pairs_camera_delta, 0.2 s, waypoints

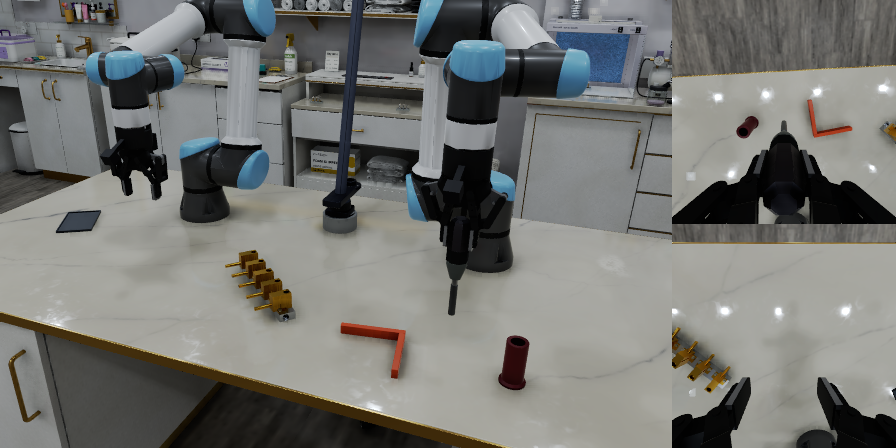R -437 -77 1298, -1 92 40, -93 -15 33, 70. L 201 15 938, -1 92 40, -91 -17 37, 34. Camera 674, 1 -92 -39

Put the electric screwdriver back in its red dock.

R: position x=+0 y=+0 z=+0 rotation rx=+0.0 ry=+0.0 rz=+0.1 | L: position x=+52 y=-4 z=-9 rotation rx=+0.0 ry=-4.9 rz=-2.4 grip=-34
